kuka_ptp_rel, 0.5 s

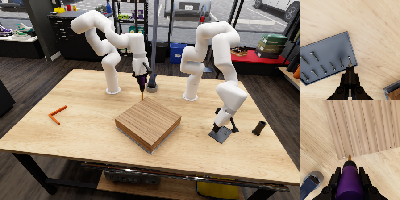R joints 76 -34 -18 144 -16 59 24, 273 -44 263, 16 13 -98, 68 -73 1, 36. L joints 13 7 -34 141 27 37 -12, 448 449 64, 7 -19 -98, 51 -84 20, 2. Camera 1147 87 807, -78 -7 -63, -11 99 3

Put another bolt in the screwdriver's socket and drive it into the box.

R: PTP_REL {A1 -0.05, A2 -0.08, A3 0.00, A4 0.18, A5 -0.04, A6 -0.09, A7 0.00}
R: GRIP(0.0)
L: PTP_REL {A1 -3.21, A2 -5.13, A3 3.82, A4 2.94, A5 22.37, A6 14.60, A7 -45.98}
L: GRIP(0.0)
